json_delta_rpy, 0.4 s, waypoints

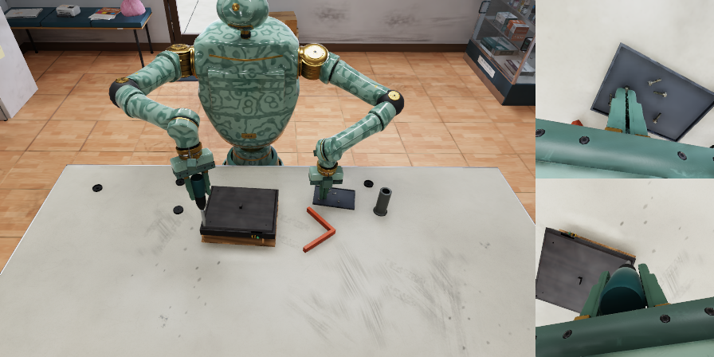R 624 -112 215, 23 12 -97, 47 -88 0, 37. L 428 280 15, 0 0 -100, -7 100 0, 2. Base. Camera 1402 97 991, -74 -1 -68, -2 100 0

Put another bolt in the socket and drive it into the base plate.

{"right": {"position": {"x": 0.1, "y": 0.1, "z": -6.6}, "rotation": {"roll": 0.2, "pitch": 0.5, "yaw": 0.0}, "grip": 0.00}, "left": {"position": {"x": 2.1, "y": -3.6, "z": 21.7}, "rotation": {"roll": -0.5, "pitch": 0.1, "yaw": 0.5}, "grip": 0.00}, "base": {"forward": 0.0, "left": 0.1, "turn_left": 0.0}}
